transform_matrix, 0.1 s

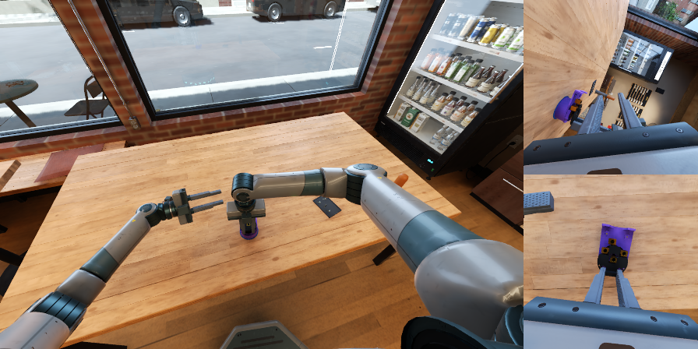R 509 -4 70, -1 0 -100, -2 -100 0, 25. L 633 103 137, 26 -96 -9, 51 6 86, 34. Base. Camera 135 -9 778, 68 -9 -73, -13 -99 0
right matrix: 1.000 -0.017 -0.010 0.509 -0.017 -1.000 -0.002 -0.004 -0.010 0.003 -1.000 0.070; gripper: 0.025
left matrix: 0.822 0.505 0.262 0.633 0.269 0.061 -0.961 0.103 -0.502 0.861 -0.086 0.137; gripper: 0.034
base: 0.000 0.000 0.000

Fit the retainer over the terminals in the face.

right matrix: 1.000 -0.016 -0.011 0.510 -0.016 -1.000 -0.002 -0.002 -0.011 0.002 -1.000 0.068; gripper: 0.000
left matrix: 0.823 0.504 0.263 0.633 0.270 0.061 -0.961 0.103 -0.500 0.862 -0.086 0.137
